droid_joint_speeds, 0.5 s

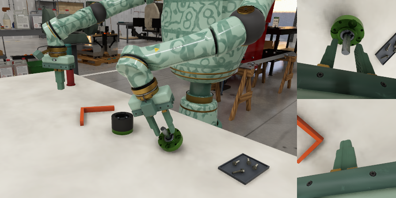R joints 67 36 -76 68 98 -94 29, 545 -274 102, 0 0 -100, 52 -86 0, 0. L joints 65 19 -83 60 113 -120 -65, 462 199 68, -37 20 -91, -46 81 37, 34. Torso joints 380. Base. Camera 915 600 367, -66 -68 -33, -72 69 3

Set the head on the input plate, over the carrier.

[0.00, 0.00, 0.00, 0.00, 0.00, 0.00, 0.00, 1.00, -0.01, 0.00, 0.00, -0.01, -0.02, 0.02, -0.01, 1.00, 0.000, 0.000, 0.000, 0.000]
